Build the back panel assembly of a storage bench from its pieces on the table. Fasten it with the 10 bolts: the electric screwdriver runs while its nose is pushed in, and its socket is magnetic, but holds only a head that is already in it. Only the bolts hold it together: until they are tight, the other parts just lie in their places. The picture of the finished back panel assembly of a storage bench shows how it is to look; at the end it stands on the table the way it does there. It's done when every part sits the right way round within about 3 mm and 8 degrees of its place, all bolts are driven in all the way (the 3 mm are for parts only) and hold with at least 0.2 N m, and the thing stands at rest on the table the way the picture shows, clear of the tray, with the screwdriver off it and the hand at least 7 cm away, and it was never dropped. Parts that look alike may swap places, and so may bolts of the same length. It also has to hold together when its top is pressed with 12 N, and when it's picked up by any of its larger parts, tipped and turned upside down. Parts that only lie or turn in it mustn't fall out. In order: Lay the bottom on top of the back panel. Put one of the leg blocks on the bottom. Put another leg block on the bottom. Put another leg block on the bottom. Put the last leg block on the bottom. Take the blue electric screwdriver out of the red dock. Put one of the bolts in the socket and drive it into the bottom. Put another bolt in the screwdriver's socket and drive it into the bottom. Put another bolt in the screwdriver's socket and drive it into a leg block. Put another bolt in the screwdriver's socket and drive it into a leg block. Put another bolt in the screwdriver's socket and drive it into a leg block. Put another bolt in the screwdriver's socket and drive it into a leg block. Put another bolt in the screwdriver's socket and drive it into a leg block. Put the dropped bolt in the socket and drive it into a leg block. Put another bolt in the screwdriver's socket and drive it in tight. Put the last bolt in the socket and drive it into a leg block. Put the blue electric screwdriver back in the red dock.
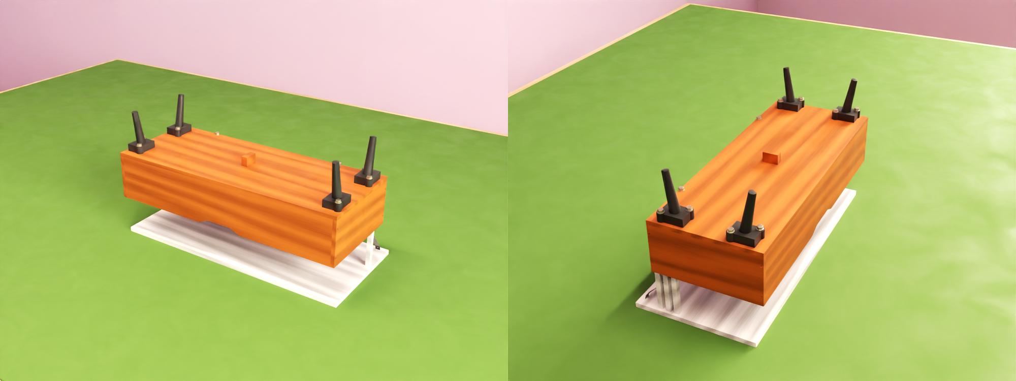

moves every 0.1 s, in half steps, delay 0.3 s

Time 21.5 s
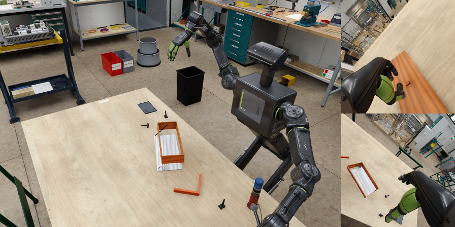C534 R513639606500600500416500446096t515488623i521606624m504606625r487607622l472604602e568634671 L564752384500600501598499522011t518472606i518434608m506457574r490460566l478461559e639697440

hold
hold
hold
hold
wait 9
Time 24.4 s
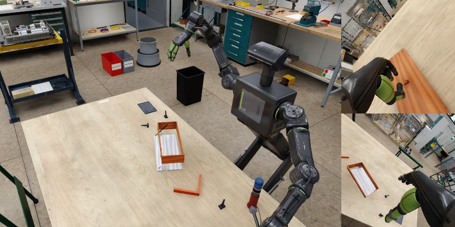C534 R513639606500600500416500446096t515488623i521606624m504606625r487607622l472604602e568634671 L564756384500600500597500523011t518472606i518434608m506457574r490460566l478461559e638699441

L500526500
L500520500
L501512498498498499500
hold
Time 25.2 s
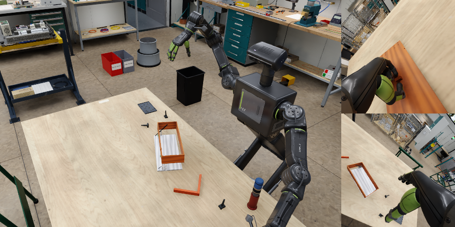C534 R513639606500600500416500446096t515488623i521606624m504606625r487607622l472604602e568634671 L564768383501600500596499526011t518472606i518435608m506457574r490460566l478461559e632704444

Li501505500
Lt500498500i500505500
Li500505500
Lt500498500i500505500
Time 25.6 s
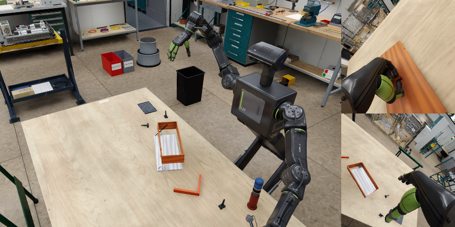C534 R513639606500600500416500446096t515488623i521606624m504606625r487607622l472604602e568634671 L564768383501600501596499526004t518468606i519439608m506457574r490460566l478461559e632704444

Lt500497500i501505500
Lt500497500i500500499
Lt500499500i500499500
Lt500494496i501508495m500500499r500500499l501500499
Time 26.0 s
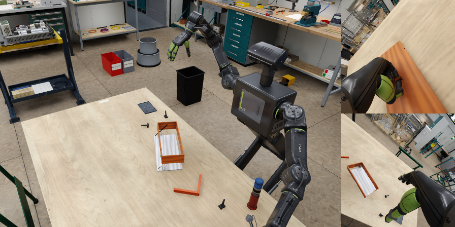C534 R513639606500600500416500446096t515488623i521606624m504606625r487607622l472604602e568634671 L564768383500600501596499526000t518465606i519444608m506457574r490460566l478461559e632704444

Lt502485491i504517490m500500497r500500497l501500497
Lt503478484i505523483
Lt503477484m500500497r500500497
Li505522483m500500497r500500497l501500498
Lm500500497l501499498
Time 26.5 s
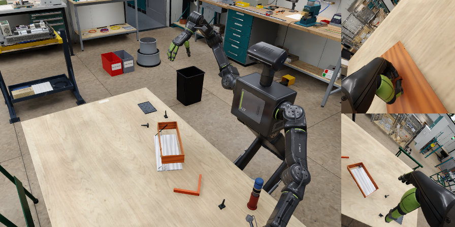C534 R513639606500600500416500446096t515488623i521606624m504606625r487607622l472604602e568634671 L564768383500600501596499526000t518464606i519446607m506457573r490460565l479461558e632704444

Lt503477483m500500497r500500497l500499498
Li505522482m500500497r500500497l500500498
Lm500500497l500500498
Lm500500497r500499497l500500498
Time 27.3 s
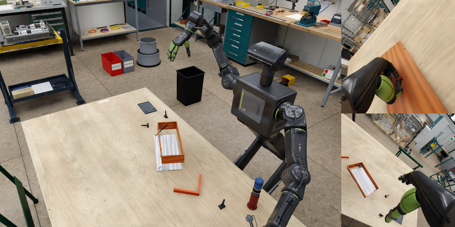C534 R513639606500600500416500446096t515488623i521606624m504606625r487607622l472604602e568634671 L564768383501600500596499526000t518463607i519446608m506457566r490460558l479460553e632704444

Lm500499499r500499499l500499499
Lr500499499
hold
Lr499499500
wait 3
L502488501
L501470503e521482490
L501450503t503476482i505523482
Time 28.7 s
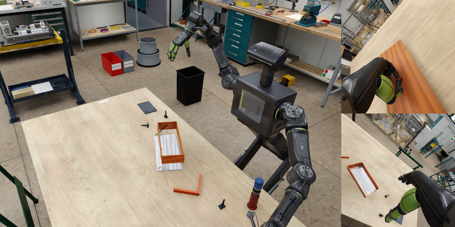C534 R513639606500600500416500446096t515488623i521606624m504606625r487607622l472604602e568634671 L564761383501600500596499526000t518463607i519447608m506455563r489457556l479458551e636701442

L483438575501476503500
L478448581502476501500
L479454584502476501500
L478456586501474503500
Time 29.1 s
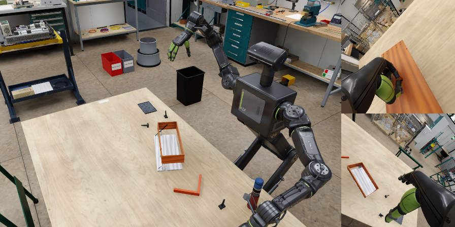C534 R513639606500600500416500446096t515488623i521606624m504606625r487607622l472604602e568634671 L562746393500600500593500538000t517463607i519447609m506455563r489457556l479458551e649695439

L481460588501472503500
L481464588502472501500
L480464587502474501500
L478464586500474500500e462494499
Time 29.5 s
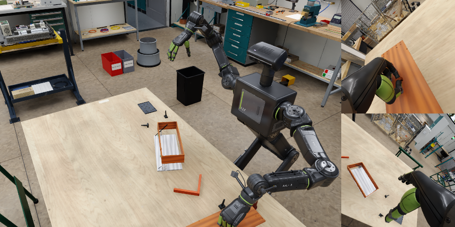C534 R513639606500600500416500446096t515488623i521606624m504606625r487607622l472604602e568634671 L557736414499600499582502557000t517463607i519447609m506455563r489457556l479458551e654691438

L480466587500472500500
L480468587499472502500
L478470588499472502500
L478472588500472500500
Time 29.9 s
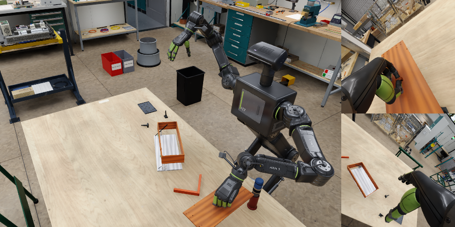C534 R513639606500600500416500446096t515488623i521606624m504606625r487607622l472604602e568634671 L552728433498600498568503573000t517463607i519447609m506455563r489457556l479458551e646690438

L479476591500474500500e413494520
L479478591500474500500
L481478592500472500500e407470530
L482478591500472500500e409446534
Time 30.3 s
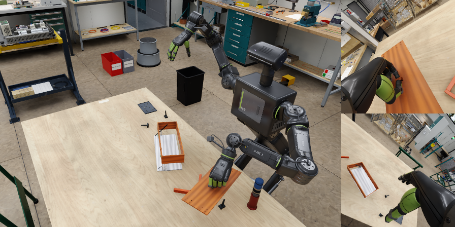C534 R513639606500600500416500446096t515488623i521606624m504606625r487607622l472604602e568634671 L548722452497600496551505586000t517463607i519447609m506455563r489457556l479458551e630690441

L481480588500472500500e411440542
L480484590500472500500e413430553
L482484591498472499500e417416563
L481484588498472499500e423416574
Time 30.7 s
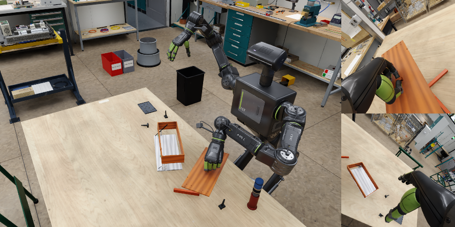C534 R513639607500600500416500446096t515488623i521606624m504606625r487607622l472604602e568634670 L543718470497600495534506594000t517463607i519447609m506455563r489457556l479458551e615684446

L483490589500472500500e430434583
L482490591499472502500e435446589
R506496499 L481498588500472500500e441460595
L484510580500474500500e450480589
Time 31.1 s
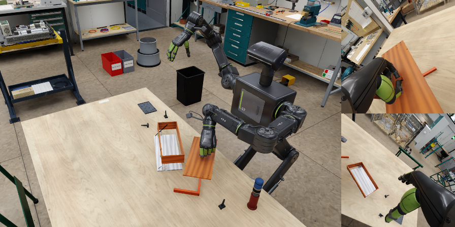C534 R513639607500600500416500446096t515488623i521606624m504606625r487607622l472604602e568635671 L539716490499600492513508599000t517463607i519447609m506455563r489457556l479458551e596668460

L489520569500478500500e458498575
L494526546500486500500
L498526522502494501500
L498516506502498501500
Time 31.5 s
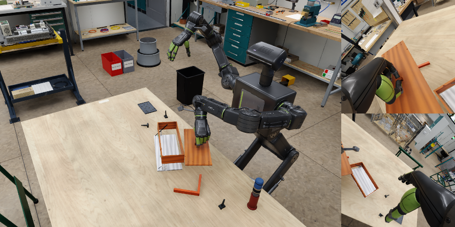C534 R513639607500600500416500446096t515488623i521606624m504606625r487607622l472604602e568634670 L535717508500600491493509599000t517463607i519447609m506455563r489457556l479458551e583659480

L500506500
hold
hold
hold
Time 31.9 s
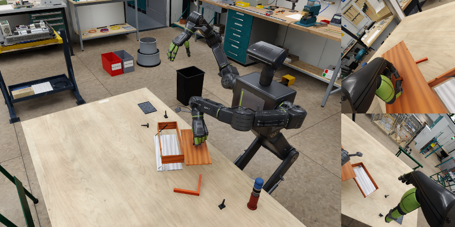C534 R513639606500600500416500446096t515488623i521606624m504606625r487607622l472604602e568634671 L533722513501600491488509599000t517463607i519447609m506455563r489457556l479458551e579662487

hold
hold
hold
B500498500
B498492500
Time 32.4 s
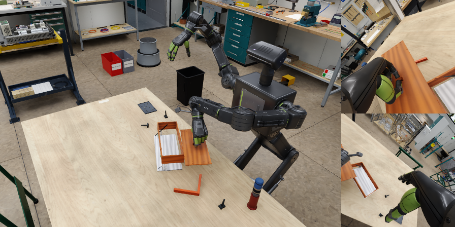C534 R513639607500600500416500446096t515488623i521606624m504606625r487607622l472604602e568634671 L533722513501600491488509599000t517463607i519447609m506455563r489457556l479458551e579662487

B495483500
Lt505475480 B493473500
L502496508 B491464500
B489457500
B487452500
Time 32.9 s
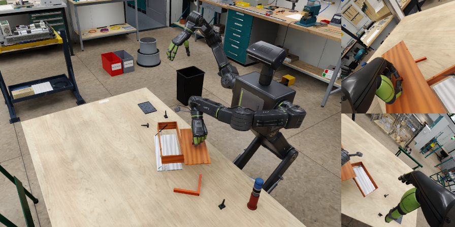C534 R512639609500600501416500446096t515488623i521606624m504606625r487607622l472604602e567634675 L532722516501600492488508599000t517463607i519447609m506455563r489457556l479458551e578662491

B486448500
B487448500
B487449499
B488452499
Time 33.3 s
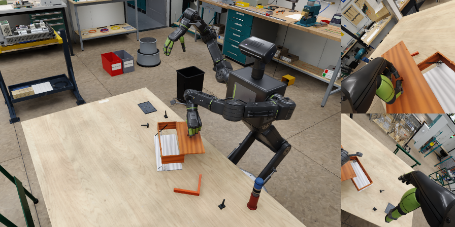C534 R505639631500600500416500446096t515488623i521606624m504606625r487607622l472604602e559634698 L525722538501600491488509599000t518463607i519447609m506455563r489457556l479458551e570662514

B489457500
B491464500
B493472500
B495482500
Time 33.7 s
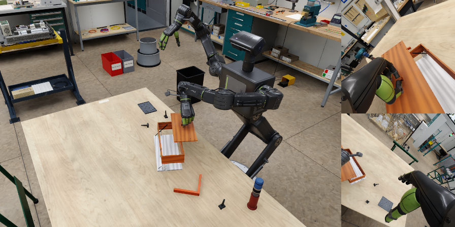C534 R498639651500600500416500446096t515488623i521606624m504606625r487607622l472604602e554634715 L519722557501600491488509599000t518463607i519447609m506455563r489457556l479458551e564662530

B498492500
hold
hold
hold
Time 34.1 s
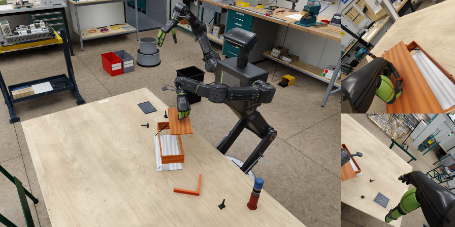C534 R494639664500600500416500446096t515488623i521606624m504606625r487607622l472604602e550634727 L514722570501600491488509599000t518463607i519447609m506455563r489457556l479458551e561662542

hold
hold
hold
hold
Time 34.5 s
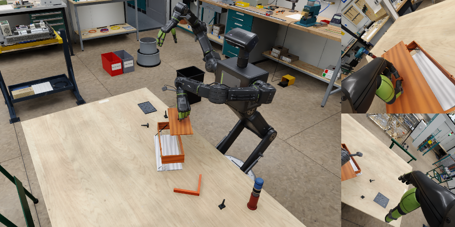C534 R495639662500600500416500446096t515488623i521606624m504606625r487607622l472604602e549634727 L515722569501600491488509599000t518463607i519447609m506455563r489457556l479458551e560662543

hold
hold
hold
hold
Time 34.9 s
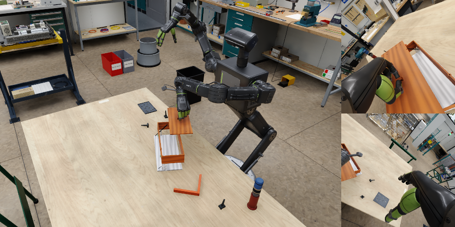C534 R494639664500600500416500446096t515488623i521606624m504606625r487607622l472604602e549634728 L514722570501600491488509599000t518463607i519447609m506455563r489457556l479458551e560662543

hold
hold
hold
hold
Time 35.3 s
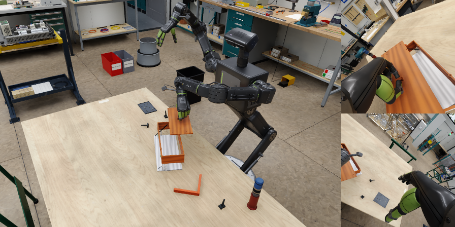C534 R494639663500600500416500446096t515488623i521606624m504606625r487607622l472604602e549634727 L514722570501600491488509599000t518463607i519447609m506455563r489457556l479458551e560662543

hold
hold
hold
hold
hold
hold
hold
hold
hold
hold
hold
hold
hold
Li505522481
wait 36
Lt505475480
hold
hold
hold
hold
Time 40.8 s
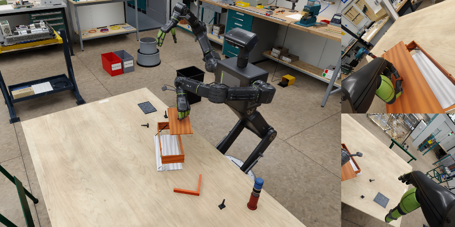C534 R494639663500600500416500446096t515488623i521606624m504606625r487607622l472604602e549634727 L514722570501600491488509599000t518463607i519447609m506455563r489457556l479458551e560662543

hold
hold
hold
hold
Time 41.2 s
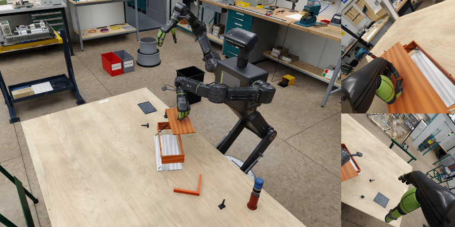C534 R494639663500600500416500446096t515488623i521606624m504606625r487607622l472604602e549634727 L514722570501600491488509599000t518463607i519447609m506455563r489457556l479458551e560662543

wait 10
L503500499502500501500
L502510501503498502500
L502520501507496504500
L502526501510494507500
L500524500510494507500
L500518500507496504500
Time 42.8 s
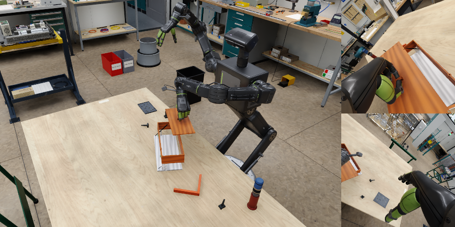C534 R494639664500600500416500446096t515488623i521606624m504606625r487607622l472604602e549634727 L514723570500600492488507599000t518463607i519447609m506455563r489457556l479458551e560663543

L501512503503498502500
hold
hold
L503496499502500501500
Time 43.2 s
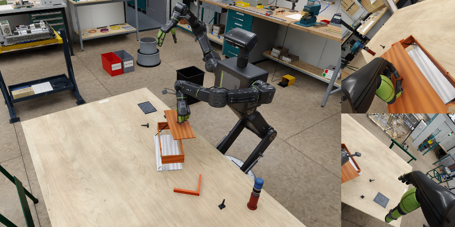C534 R494639663500600500416500446096t515488623i521606624m504606625r487607622l472604602e549634727 L514729571496600499484501599000t518463607i519447609m506455563r489457556l479458551e560667541

hold
hold
hold
hold
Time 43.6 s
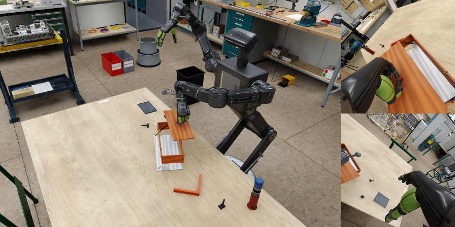C534 R494639664500600500416500446096t515488623i521606624m504606625r487607622l472604602e549634728 L513730571496600500483500599000t518463607i519447609m506455563r489457556l479458551e560667541

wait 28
L500498496
L494502484500502500500e502512494
L486504470500504500500e505522484
L480506456500504500500
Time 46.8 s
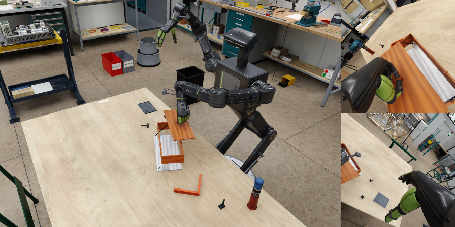C534 R494639663500600500416500446096t515488623i521606624m504606625r487607622l472604602e549634727 L513730571496600500483499599000t518463607i519447609m506455563r489457556l479458551e560667540

L473508449502506501500
L471508448502506501500e507492485
L471506448502506501500
L473504449502506501500
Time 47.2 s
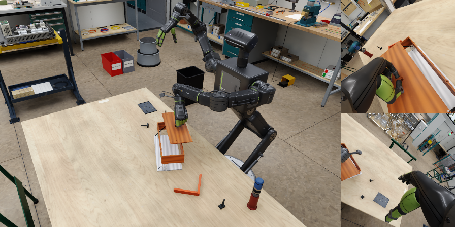C534 R494639663500600500416500446096t515488623i521606624m504606625r487607622l472604602e549634727 L509731564496600500486499599000t518463607i519447609m506455563r489457556l479458551e562670537

L480510456500506500500
L489512474
L496516488
hold
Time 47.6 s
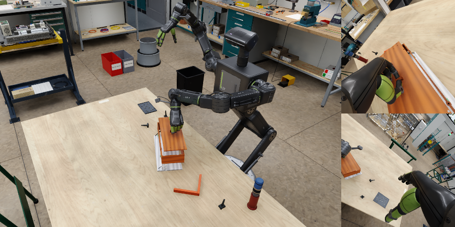C534 R494639663500600500416500446096t515488623i521606624m504606625r487607622l472604602e549634728 L503734553497600502490497600000t518463607i519447609m506455563r489457556l479458551e563670534

hold
hold
L503498499
L503498499
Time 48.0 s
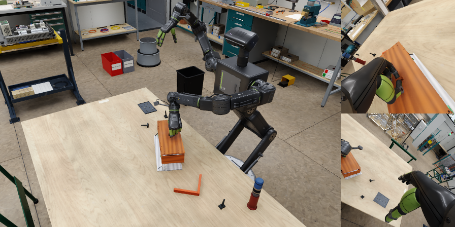C534 R494639664500600500416500446096t515488623i521606624m504606625r487607622l472604602e549634728 L501737550496600502491498600000t518463607i519447609m506455563r489457556l479458551e564672533

Lt504475480
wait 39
L503502499t503475480
L502508501502500501500
L503512502
L503514499
L503510499
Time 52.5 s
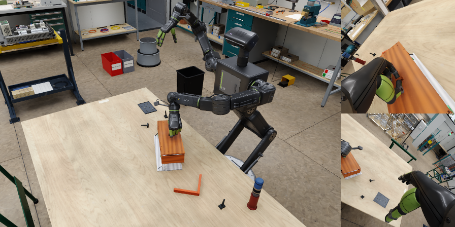C534 R494639663500600500416500446096t515488623i521606624m504606625r487607622l472604602e549634728 L501738550496600502491498600000t518463607i519447609m506455563r489457556l479458551e564673533

hold
L503500499502502501500
hold
L503500499500500500500
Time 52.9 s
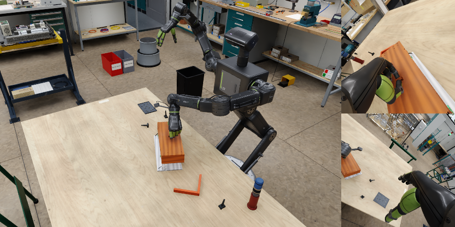C534 R494639663500600500416500446096t515488623i521606624m504606625r487607622l472604602e549634728 L501740550496600502491497600000t518463607i519447609m506455563r489457556l479458551e564674533

hold
hold
hold
hold
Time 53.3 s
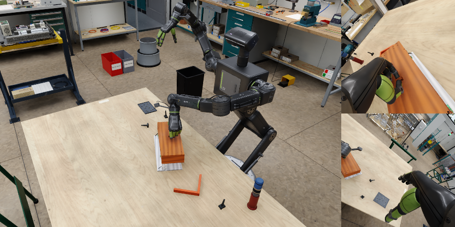C534 R494639664500600500416500446096t515488623i521606624m504606625r487607622l472604602e549634728 L501740550496600503492497600000t518463607i519447609m506455563r489457556l479458551e564674533

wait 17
L503502502
L504502505
L503502507
L503502507
L503502507
L502502508
hold
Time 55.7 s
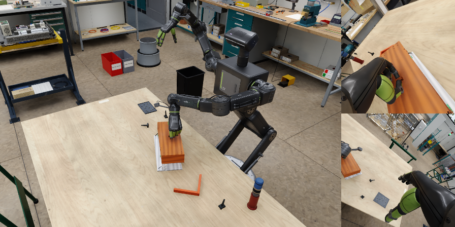C534 R494639663500600500416500446096t515488623i521606624m504606625r487607622l472604602e549634728 L501740551496600503492497600000t518463607i519447609m506455563r489457556l479458551e563674533

L502502508
L500502507
L497502508
hold
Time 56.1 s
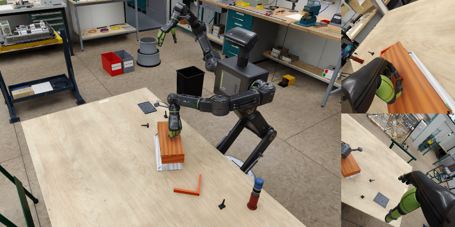C534 R494639663500600500416500446096t515488623i521606624m504606625r487607622l472604602e549634728 L501740551495600502491497600000t518463607i519447609m506455563r489457556l479458551e563674534

L498500503
L501500503
hold
L503500502
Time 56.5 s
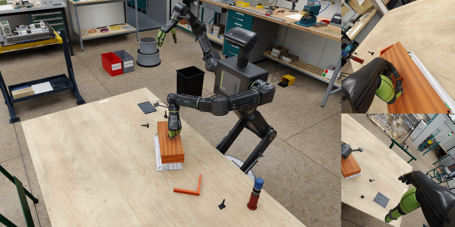C534 R494639664500600500416500446096t515488623i521606624m504606625r487607622l472604602e549634728 L501740552496600502492497600000t518463607i519447609m506455563r489457556l479458551e563675534

L506500502
L508500503
L508500503
L508500503t503475482i505523481
hold
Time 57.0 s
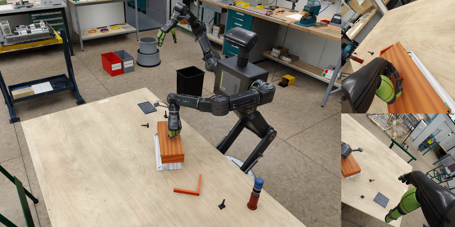C534 R494639664500600500416500446096t515488623i521606624m504606625r487607622l472604602e549634728 L501740552496600503492497600000t518462606i519448608m506455563r489457556l478458551e563674534

L507500500
L507500500i506523480
L507500500t503475481
hold
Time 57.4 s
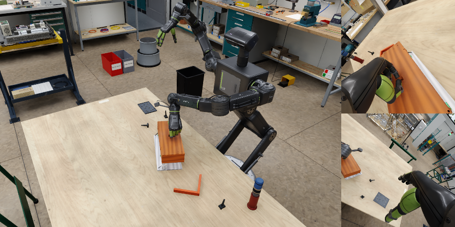C534 R494639663500600500416500446096t515488623i521606624m504606625r487607622l472604602e549634728 L502740552495600502491497600000t518462607i519448608m506455563r489457556l479458551e563674534

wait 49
L503500499
L500498500
L500498500
L502498501
